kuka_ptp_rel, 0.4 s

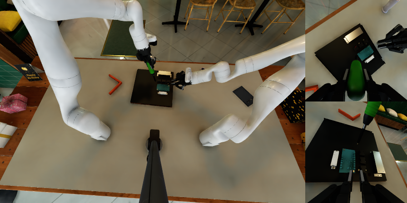R joints -43 62 -67 138 -43 -18 140, 417 -123 94, 27 66 -70, 95 -7 30, 15. L joints 21 25 -8 94 -12 56 17, 454 52 216, -3 -25 -97, -61 -76 22, 32. Camera -98 3 805, 45 2 -89, 5 -100 0

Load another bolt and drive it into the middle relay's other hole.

R: PTP_REL {A1 -14.26, A2 -5.26, A3 6.66, A4 1.15, A5 11.05, A6 10.96, A7 8.54}
L: PTP_REL {A1 16.08, A2 7.67, A3 3.90, A4 -16.13, A5 10.91, A6 11.01, A7 -17.85}
L: GRIP(21.7)
